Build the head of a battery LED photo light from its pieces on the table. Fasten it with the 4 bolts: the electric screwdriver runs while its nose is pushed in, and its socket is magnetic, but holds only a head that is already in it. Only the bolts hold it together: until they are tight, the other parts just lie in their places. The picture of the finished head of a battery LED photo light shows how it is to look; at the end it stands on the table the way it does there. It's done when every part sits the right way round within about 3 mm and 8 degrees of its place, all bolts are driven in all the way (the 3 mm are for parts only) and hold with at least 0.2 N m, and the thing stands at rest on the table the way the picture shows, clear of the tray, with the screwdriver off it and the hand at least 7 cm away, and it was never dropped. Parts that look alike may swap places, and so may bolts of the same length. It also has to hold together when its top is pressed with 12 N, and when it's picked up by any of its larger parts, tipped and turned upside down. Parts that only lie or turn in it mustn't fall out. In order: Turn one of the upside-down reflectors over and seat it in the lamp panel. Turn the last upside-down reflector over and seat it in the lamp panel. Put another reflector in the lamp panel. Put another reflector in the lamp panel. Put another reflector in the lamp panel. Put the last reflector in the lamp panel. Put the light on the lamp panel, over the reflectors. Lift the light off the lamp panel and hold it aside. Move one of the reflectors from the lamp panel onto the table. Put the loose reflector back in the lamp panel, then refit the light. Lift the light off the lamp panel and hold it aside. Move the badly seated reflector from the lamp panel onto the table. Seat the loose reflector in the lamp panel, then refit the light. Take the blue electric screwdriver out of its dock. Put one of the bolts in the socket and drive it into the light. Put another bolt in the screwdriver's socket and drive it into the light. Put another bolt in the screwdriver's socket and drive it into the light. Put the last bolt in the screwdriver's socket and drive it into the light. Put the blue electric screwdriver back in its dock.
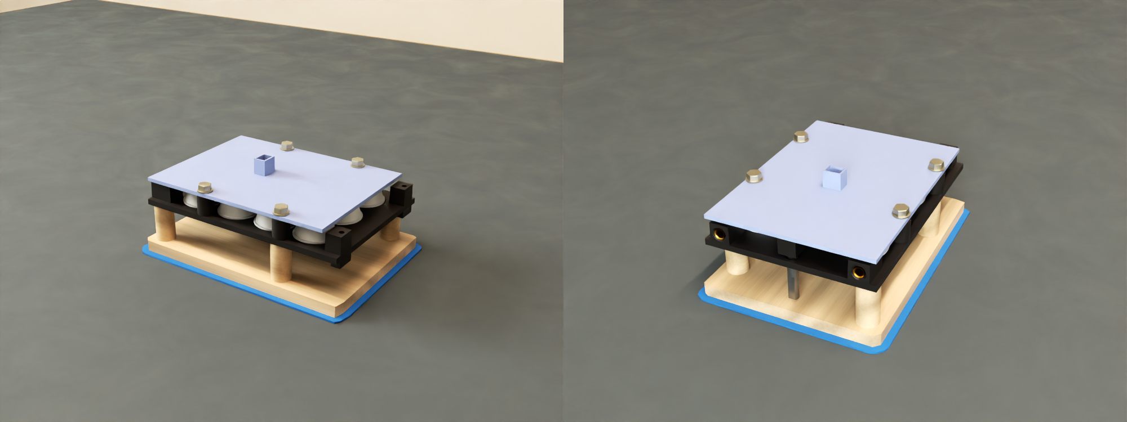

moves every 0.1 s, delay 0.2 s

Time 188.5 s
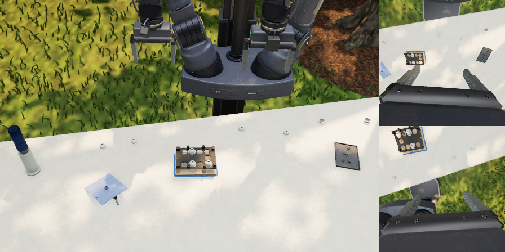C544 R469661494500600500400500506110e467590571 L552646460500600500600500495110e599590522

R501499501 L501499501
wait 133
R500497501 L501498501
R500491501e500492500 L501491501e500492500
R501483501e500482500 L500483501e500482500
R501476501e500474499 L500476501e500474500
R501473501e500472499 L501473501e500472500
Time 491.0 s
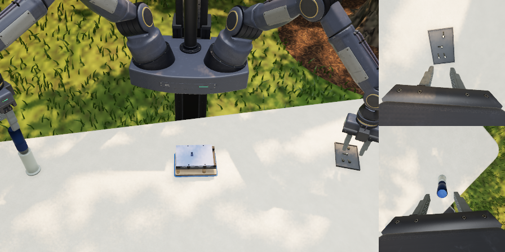C544 R366675434500600500422500562060e410594495 L630711439500600500590499456040e586603482

R501534502 L499486504500526502469
R500534503 L501498508500530502500
R499534504 L501507511500532502500
R498526503 L501513514500532502500
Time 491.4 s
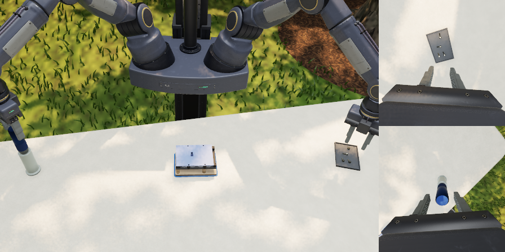C544 R367687435501600500422500562060e409597493 L630703440499600500578501438040e586599486

R499516501499500501460 L500516515500532502500
R500506500499500501460 L499517516499531502500
R500502501500500500460 L498518516499532502500
L498518514499531502500
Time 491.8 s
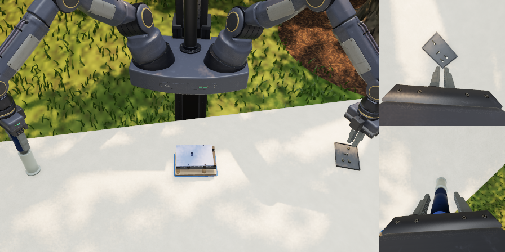C544 R366698435500600500422500562060e407601490 L630708445497600501542503409009e592600489

R500499501500500500460 L498519513499532503500e512509502
R498500502500500500467 L500519511498531503500
L500518508498529502500
L501516505499521501500
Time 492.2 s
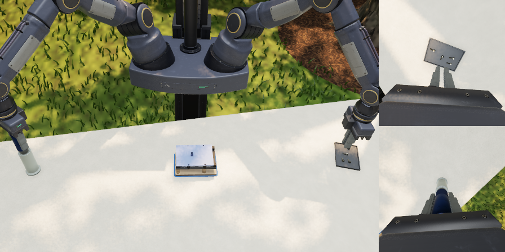C544 R367699435500600500421501562032e407602490 L630717451494600503496502400009e597602492

L500513502500512501500
L500507501500505501500
hold
hold
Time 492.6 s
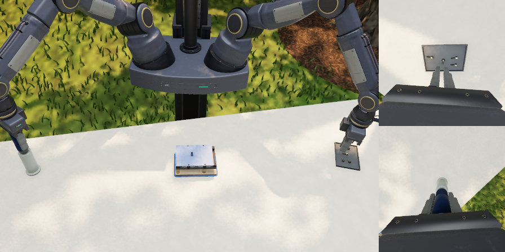C544 R367699435501600499421501562032e407602490 L630724453492600503464500407009e601607492

hold
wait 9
L501501500
L503503499499499499500
L504504499
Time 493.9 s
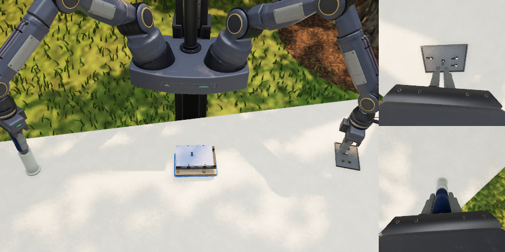C544 R366699435501600499421501562032e407602490 L630725453492600504463500407009e602608492

L503504499
L501504500
L500504500
L500504501
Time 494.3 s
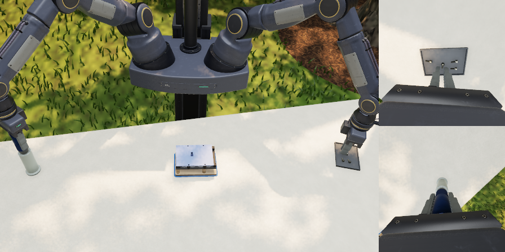C544 R366699435501600499421501562032e407602490 L631726453492600503464500407009e603609491

L500503501
L500502501
L499502500
L499502501
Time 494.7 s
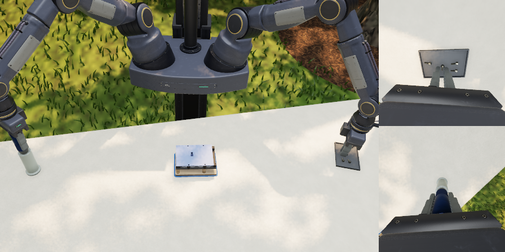C544 R366699435501600499421501562032e407602490 L632728452492600503464500407009e603611491

R500500501500500500500 L500499501
L499499501
hold
hold
hold
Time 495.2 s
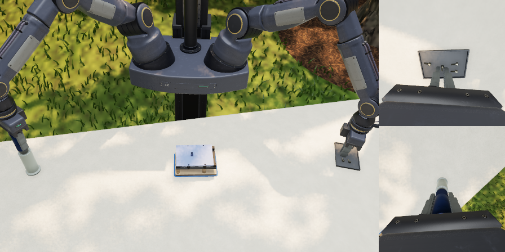C544 R366699435501600499421501562032e407602490 L632729452493600503464500407009e603611491

hold
hold
hold
L500500501500500500491
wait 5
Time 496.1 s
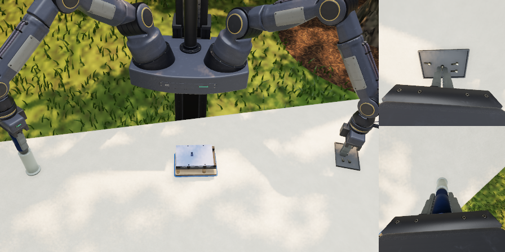C544 R367699435501600499421501562032e407602490 L632729452492600503464500407003e603611491

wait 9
R500496501 L500497501500499500500
R500485502 L500487501500498501500
R500470501 L499476501500494502500
R500454499 L497468501502484505500
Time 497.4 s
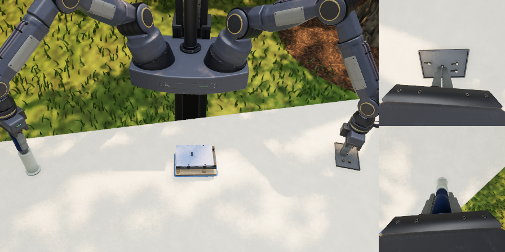C544 R367698435501600500421501562032e407602490 L631728452492600503465500406003e603611491

R501447497 L493467501504475508500
R504446498 L487470500505471509500
R510452500 L481475500506471509500
R524461503 L473480499508471510500
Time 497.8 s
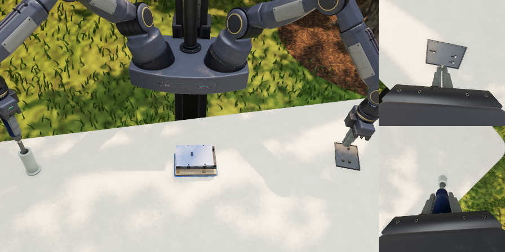C544 R367680434501600499421501562032e409595494 L629715453484599503490501400003e601605494

R538476505 L468486498509471510500
R549489505 L463492498510472510500
R554497503 L461496497511472509500
R555500503 L460499496512473509500
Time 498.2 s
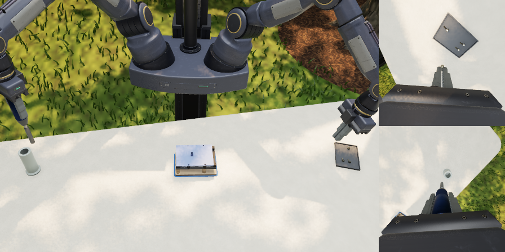C544 R379666435501600499422501562032e415587501 L617708452468595504533515407003e598601494

R556501502 L458501496513473509500e489501489
R556500502 L459500497514473509500
R556498503 L459499495514474509500
R555496504 L458498495515475509500
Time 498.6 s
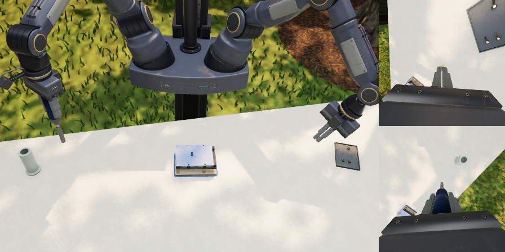C544 R403667436501600499421501562032e423580506 L600708450454589505563536431003e594600491

R554496504 L457498496517476509500
R555498504 L457497497518476509500
R557498503 L457496497519476509500
R557499503 L458496497519477509500
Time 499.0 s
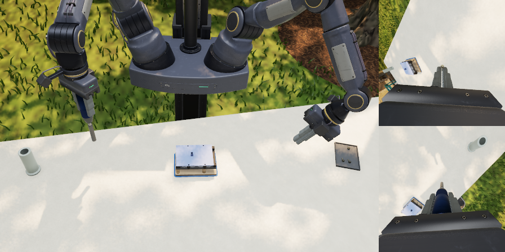C544 R426666437501600499421501562032e430576509 L582707447441581506576557468003e590600488

R555500504 L460496497520478509500
R557499506 L460496496521478509500e488505487
R555497507 L461496496521480509500
R556496506 L459496495522481509500
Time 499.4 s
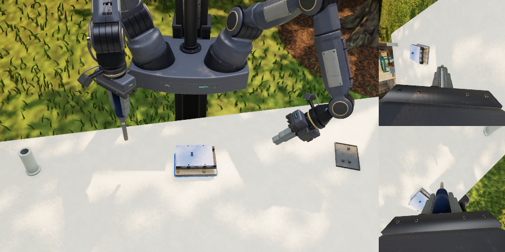C544 R451666439500600500421501562032e438575510 L564706446429571506571570513003e586601484

R557497505 L456496495524481509500
R554497504 L458497494524482509500
R554497504 L459498494524483509500
R554497503 L459498496525484509500
